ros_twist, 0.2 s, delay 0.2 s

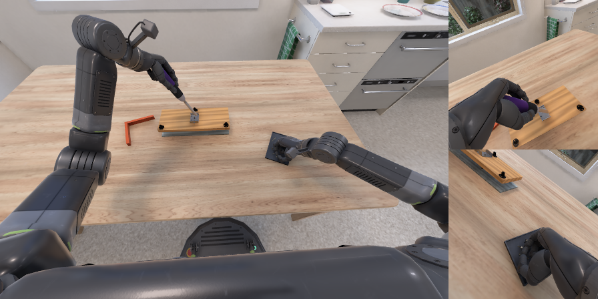R 407 -250 -2, -8 16 -98, 97 23 -4, 0, tips 18 39 106, 19 53 108, 6 43 74, -10 40 66, -22 39 60. L 584 146 223, -8 -35 -93, -100 6 6, 21, tips 24 -29 124, 23 -65 125, 5 -64 125, -10 -43 56, -22 -42 51. Base. Head -3 53. Camera 109 -5 554, 53 -4 -85, -6 -100 0

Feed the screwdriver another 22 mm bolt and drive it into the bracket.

right_twist: {linear: {x: 0.000, y: -0.001, z: 0.025}, angular: {x: 0.00, y: 0.00, z: 0.00}}
right_gripper: {position: 0.000}
right_thumb: {thumb_x: 0.000, thumb_y: 0.005, thumb_z: -0.002}
right_index: {index_x: 0.000, index_y: 0.000, index_z: 0.000}
right_middle: {middle_x: 0.000, middle_y: 0.000, middle_z: -0.006}
right_ring: {ring_x: 0.000, ring_y: 0.000, ring_z: -0.006}
right_little: {little_x: 0.000, little_y: 0.000, little_z: 0.000}
left_twist: {linear: {x: 0.000, y: 0.000, z: 0.000}, angular: {x: 0.00, y: 0.00, z: 0.00}}
left_gripper: {position: 0.006}
left_thumb: {thumb_x: 0.000, thumb_y: 0.000, thumb_z: 0.000}
left_index: {index_x: 0.000, index_y: 0.000, index_z: 0.000}
left_middle: {middle_x: 0.000, middle_y: 0.000, middle_z: 0.000}
left_ring: {ring_x: 0.000, ring_y: 0.000, ring_z: 0.000}
left_little: {little_x: 0.000, little_y: 0.000, little_z: 0.000}
cmd_vel: {linear: {x: 0.000, y: 0.000}, angular: {z: 0.00}}
head: {pan: 0.00, tilt: 0.00}
